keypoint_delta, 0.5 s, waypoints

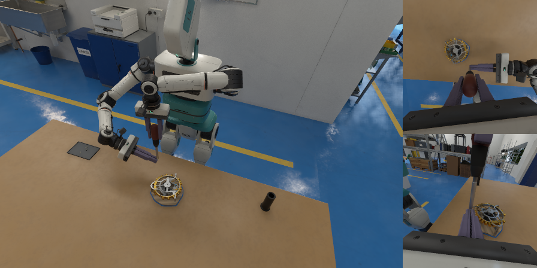R -170 837 689, 91 38 -17, -19 2 -98, 2. L -157 669 689, 0 100 0, -99 0 10, 35. Base. Camera 954, 5 68 73, 100 -7 0

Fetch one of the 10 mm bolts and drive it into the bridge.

R500500500502500512498500487 L500500500510500499490500501 B500500500
